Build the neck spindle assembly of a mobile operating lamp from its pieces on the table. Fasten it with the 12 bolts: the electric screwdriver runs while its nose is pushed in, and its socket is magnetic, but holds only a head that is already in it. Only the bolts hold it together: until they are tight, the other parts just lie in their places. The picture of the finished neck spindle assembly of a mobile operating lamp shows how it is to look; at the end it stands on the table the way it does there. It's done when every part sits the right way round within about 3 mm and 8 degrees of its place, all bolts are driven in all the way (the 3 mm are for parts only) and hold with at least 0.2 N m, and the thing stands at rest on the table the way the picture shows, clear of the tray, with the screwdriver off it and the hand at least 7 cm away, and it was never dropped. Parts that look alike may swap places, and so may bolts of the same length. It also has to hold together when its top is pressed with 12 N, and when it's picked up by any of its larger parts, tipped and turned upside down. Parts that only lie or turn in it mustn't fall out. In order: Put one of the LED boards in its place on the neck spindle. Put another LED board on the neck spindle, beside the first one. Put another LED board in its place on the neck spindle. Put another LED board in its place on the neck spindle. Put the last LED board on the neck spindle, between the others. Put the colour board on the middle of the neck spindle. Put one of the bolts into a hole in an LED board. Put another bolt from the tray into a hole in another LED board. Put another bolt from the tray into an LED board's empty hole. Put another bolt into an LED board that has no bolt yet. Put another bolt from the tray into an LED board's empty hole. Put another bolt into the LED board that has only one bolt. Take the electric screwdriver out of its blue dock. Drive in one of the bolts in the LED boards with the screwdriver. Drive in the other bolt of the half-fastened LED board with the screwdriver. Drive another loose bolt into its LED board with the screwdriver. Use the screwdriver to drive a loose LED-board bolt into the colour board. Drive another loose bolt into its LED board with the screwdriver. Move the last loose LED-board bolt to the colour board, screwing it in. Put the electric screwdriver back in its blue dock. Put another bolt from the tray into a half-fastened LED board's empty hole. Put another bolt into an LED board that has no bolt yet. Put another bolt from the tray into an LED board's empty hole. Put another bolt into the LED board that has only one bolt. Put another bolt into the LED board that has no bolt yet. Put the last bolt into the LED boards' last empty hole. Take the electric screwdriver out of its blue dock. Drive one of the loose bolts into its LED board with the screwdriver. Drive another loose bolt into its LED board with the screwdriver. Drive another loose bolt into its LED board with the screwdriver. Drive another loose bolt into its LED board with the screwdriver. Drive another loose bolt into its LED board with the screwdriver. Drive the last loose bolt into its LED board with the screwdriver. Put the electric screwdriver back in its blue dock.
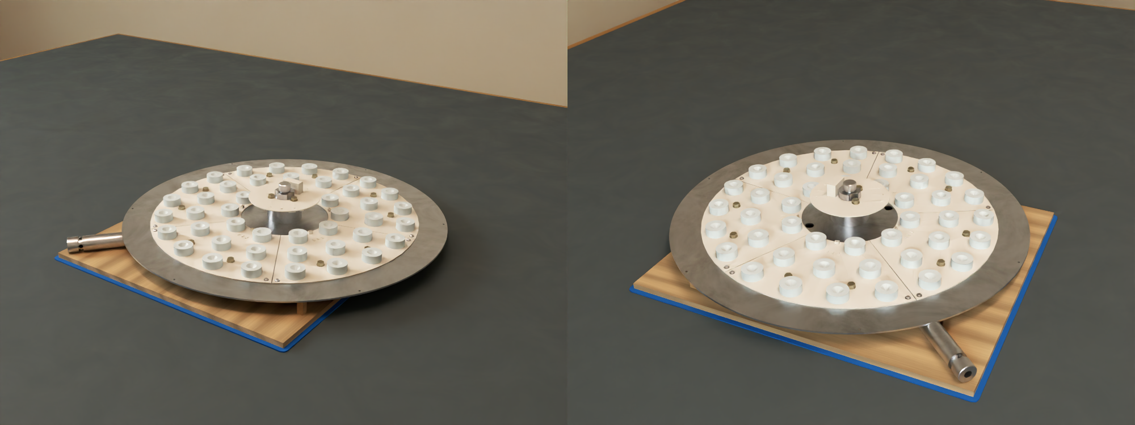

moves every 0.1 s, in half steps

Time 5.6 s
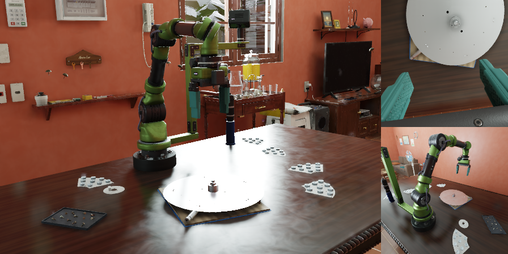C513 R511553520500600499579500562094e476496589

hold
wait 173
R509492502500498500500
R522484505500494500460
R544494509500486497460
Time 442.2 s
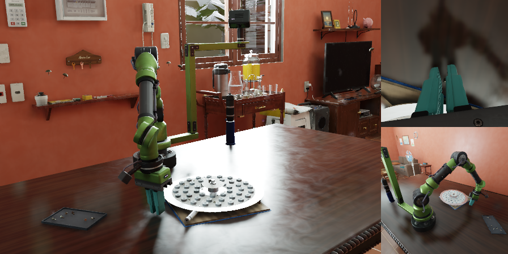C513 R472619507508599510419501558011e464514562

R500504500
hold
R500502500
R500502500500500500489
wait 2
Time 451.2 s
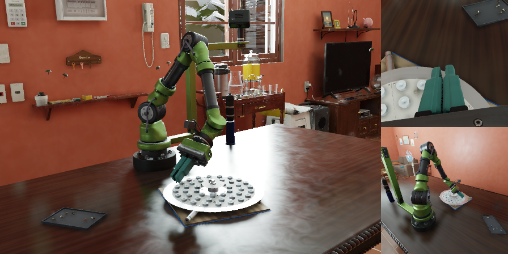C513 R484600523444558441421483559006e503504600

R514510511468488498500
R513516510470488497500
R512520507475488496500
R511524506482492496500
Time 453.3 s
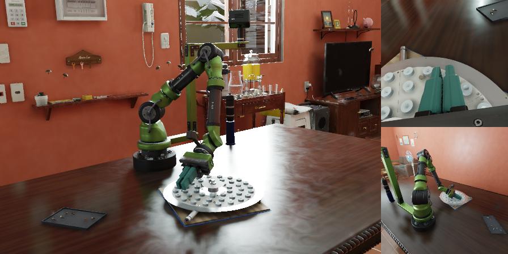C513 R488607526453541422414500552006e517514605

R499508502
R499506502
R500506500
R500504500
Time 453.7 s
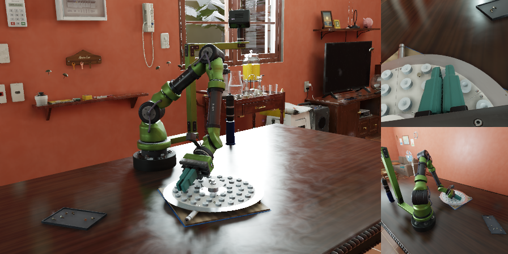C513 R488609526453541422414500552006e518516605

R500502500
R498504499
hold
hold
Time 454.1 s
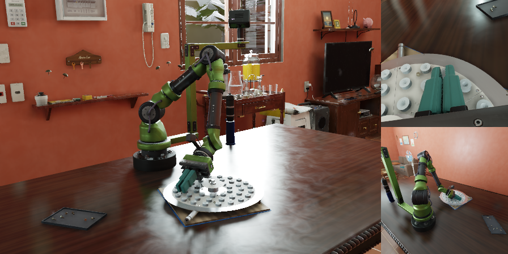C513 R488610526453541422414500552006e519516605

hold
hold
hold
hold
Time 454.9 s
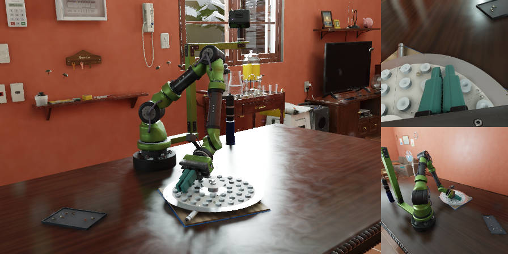C513 R488610526453541422414500552006e519516605

hold
hold
hold
hold
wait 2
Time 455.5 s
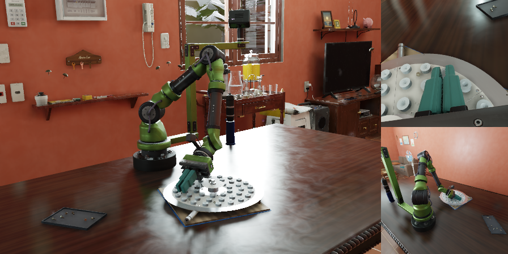C513 R488610526453541422414500552006e519516605

hold
hold
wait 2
R498502496
hold
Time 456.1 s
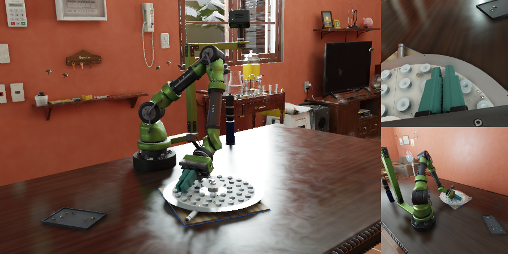C513 R488610526453541422414500552006e519516605

R498502496
R500504497
hold
R499504502
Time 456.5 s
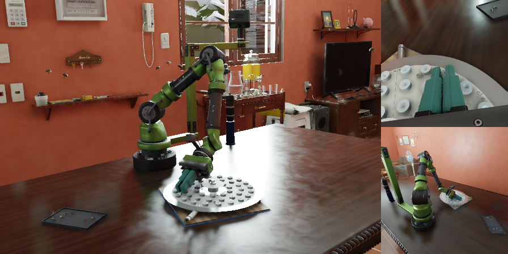C513 R488610526453540422414500552006e519517604

hold
hold
R500506500
hold
R500508500
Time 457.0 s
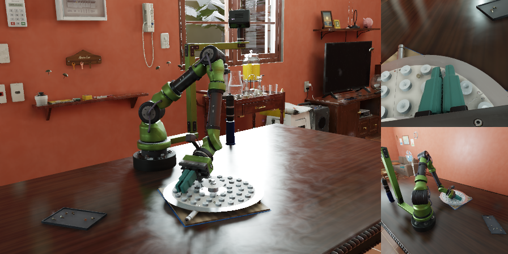C513 R488610526453540422415500552006e519517605

hold
R501508498
hold
R504508498
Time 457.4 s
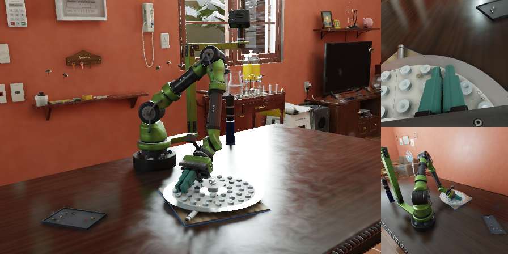C513 R488610526452540422415500552006e519517604

R506508499
R503508502
R502508504
R499508502
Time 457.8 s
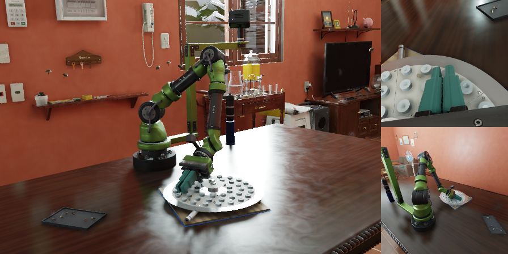C513 R488610526452540421415500552006e519517605

R498508499
R500500500500500500500
hold
hold
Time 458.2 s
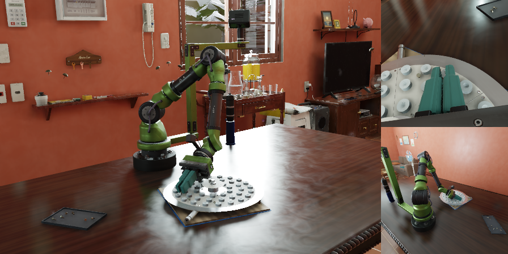C513 R488610526452540421414500552006e519517605

hold
hold
hold
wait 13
R501498498503500500500
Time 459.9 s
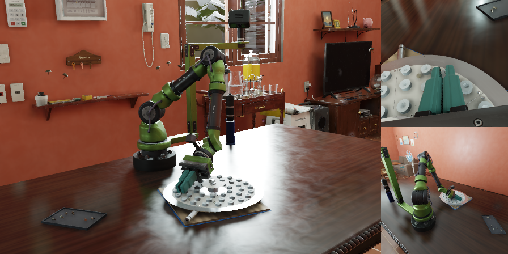C513 R488610526452540421415500552006e519517605

hold
R502498501
R500500503
R500504503
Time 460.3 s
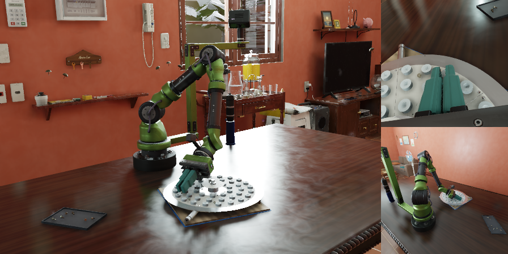C513 R488610526453541422415500552006e518516605

hold
R500504500
hold
R502506501
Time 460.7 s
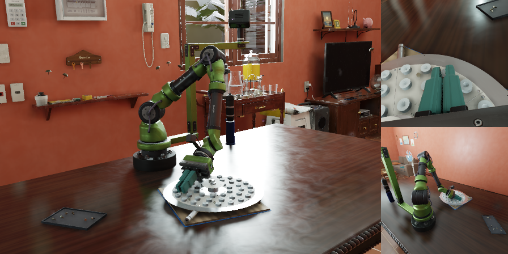C513 R488610526452540422415500552006e519517605

hold
hold
R502508501
R502508504
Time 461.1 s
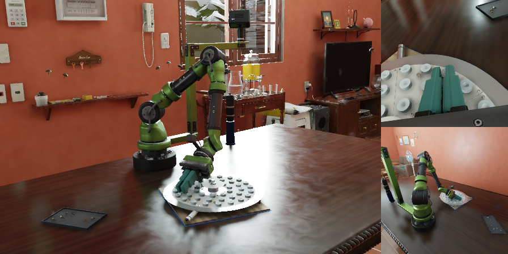C513 R488610526452540422415500552006e519517605

hold
R500500500500500500500
hold
hold
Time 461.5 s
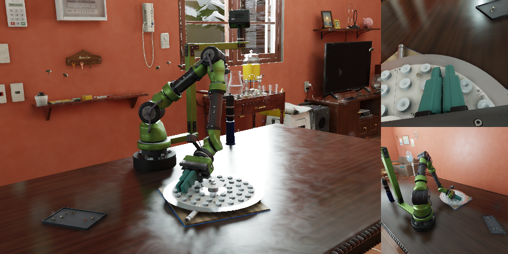C513 R488610526452539422415500552006e519517605

hold
hold
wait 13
R501498498503500500500
R501496498504498498500
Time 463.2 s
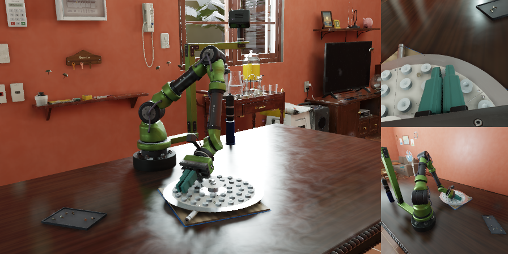C513 R488610526452541422415500552006e519517605

hold
R500500497
hold
R498504499
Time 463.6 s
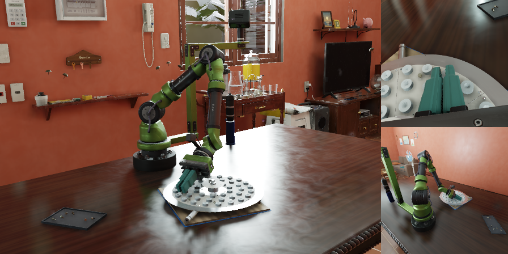C513 R488610525453541422414500552006e518516604

R500504500
R502504501
hold
R502504501
R502506501
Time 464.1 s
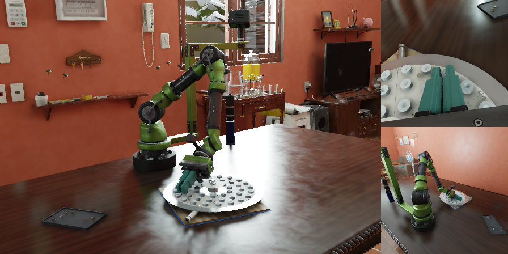C513 R488610525453540422414501552006e519517604

hold
R500508500
R500508497
R500500500500500500500
hold
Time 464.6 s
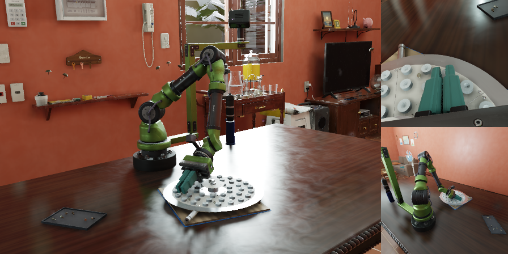C513 R488610526453540422414500552006e519517604

hold
hold
hold
hold
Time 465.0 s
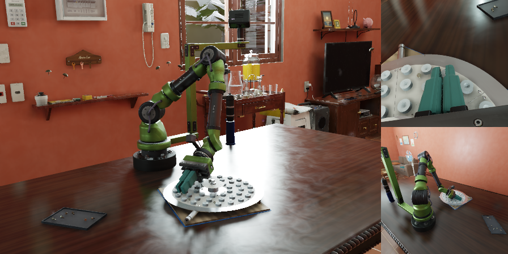C513 R488610525453540422415501552006e519517604

hold
hold
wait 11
R500498500
R500496500503500500500
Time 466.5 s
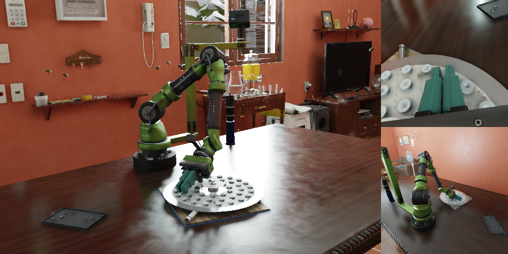C513 R488610525453540422414500552006e519517604

R499498502
R498500503
R498502503
R499504502
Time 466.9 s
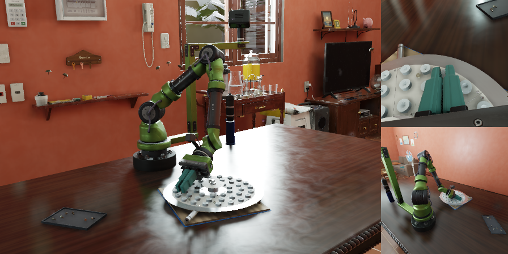C513 R488610526453541422415500552006e518516605

hold
R500504500
R501504498
hold
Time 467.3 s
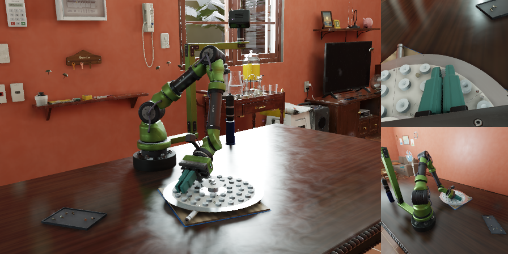C513 R488610526452541422415500552006e519517604

R500506500
hold
R500500500500500500500
hold
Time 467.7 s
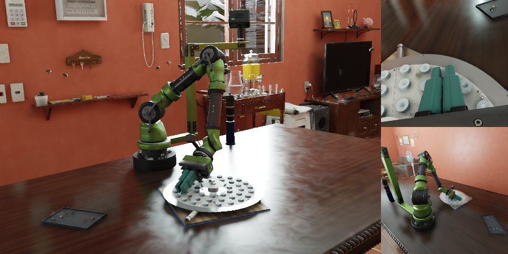C513 R488610526452540422415500552006e519517605

hold
hold
hold
hold
hold
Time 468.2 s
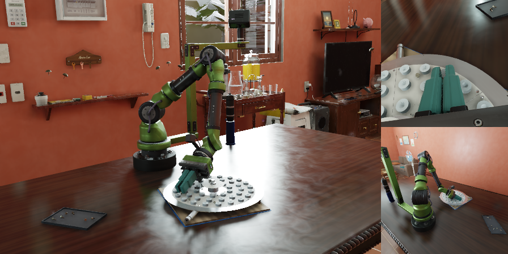C513 R488610526452541422415500552006e519517604

hold
hold
hold
hold
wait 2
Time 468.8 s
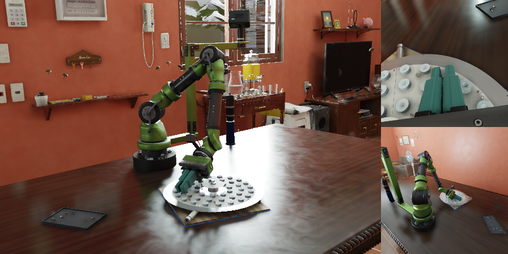C513 R488610526452541422415500552006e519517604

hold
hold
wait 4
R500498500
R502496501
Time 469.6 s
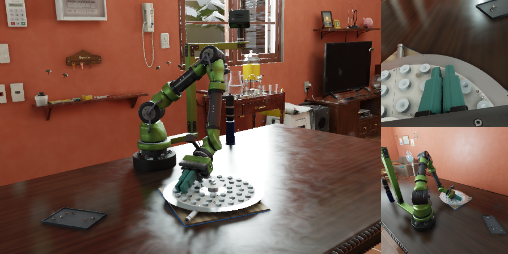C513 R488610526452541422415500552006e519517604

R501496498500498500500
R502500497
R501504498
R500506500
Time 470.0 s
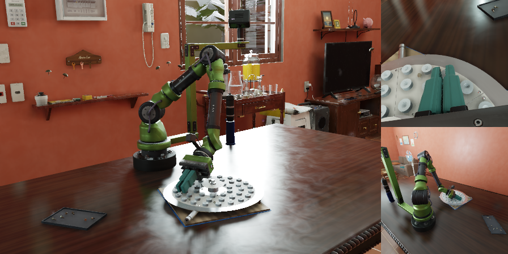C513 R488610526453541422414500551006e519517605

R500504500
R500504500
hold
hold
R500506500
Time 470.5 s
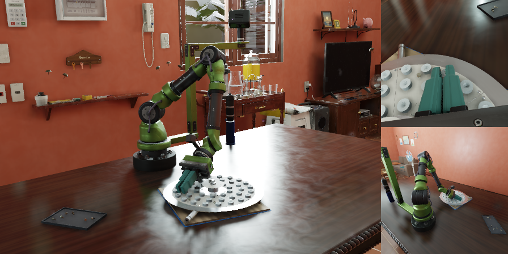C513 R488610526453540421414501552006e519517605

hold
R498506499503500500500
R497506498
hold
R501506498
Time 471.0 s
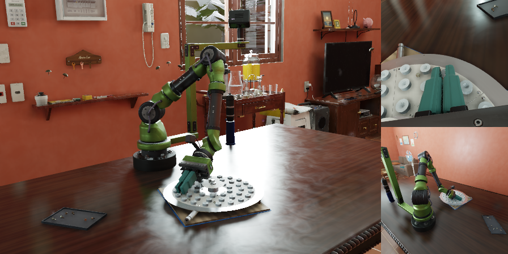C513 R488611525453541422414500551006e519517604

R503504500
R503500502
R500500503
R497498500
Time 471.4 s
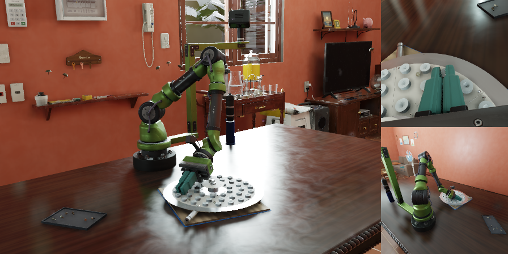C513 R488611525453541422414500551006e519517604

hold
R501498498
R503500500
R503500502
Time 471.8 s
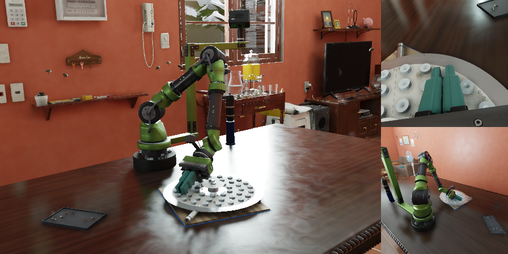C513 R488611525453541422414500552006e519517604

hold
R503502500
hold
hold
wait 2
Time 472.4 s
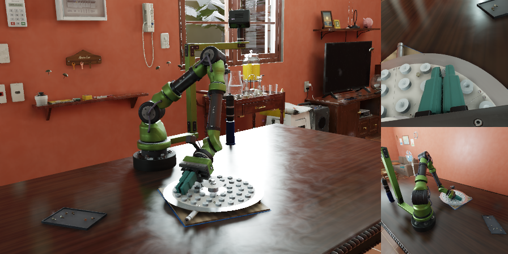C513 R488611525453541422414500552006e519517604

hold
hold
hold
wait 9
R500500500
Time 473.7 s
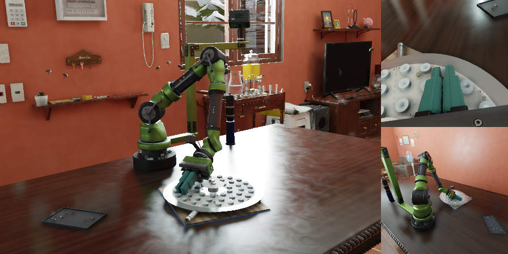C513 R488611525453541422414500552006e519517604

hold
R500498500
hold
R500500500
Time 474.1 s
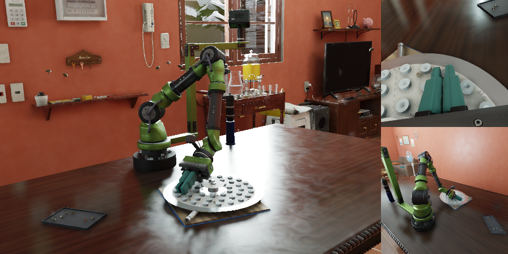C513 R488611525453541422414500552006e519517604

R502502501
hold
R500502503
R499502504
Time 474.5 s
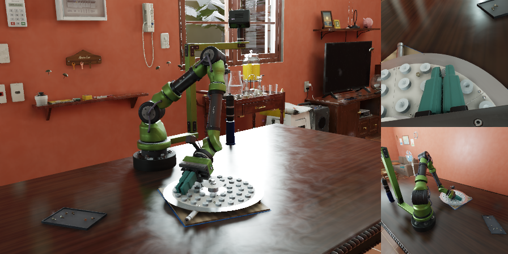C513 R488611525453541422414500552006e519517604

R497502500
R498502499
R501500498
R504500501
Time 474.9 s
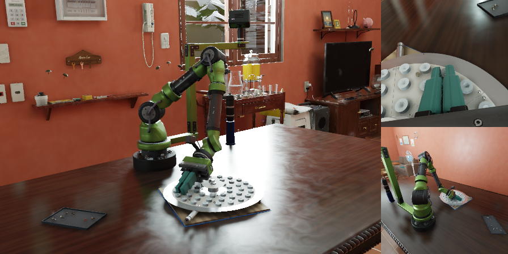C513 R488611525453541422414500551006e519518604

R502500504
R499500504
R496500502
R494500501
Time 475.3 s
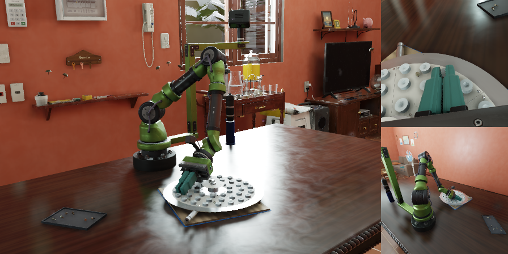C513 R488611525453541422414500551006e519518604

R497498500
R502498501
hold
hold
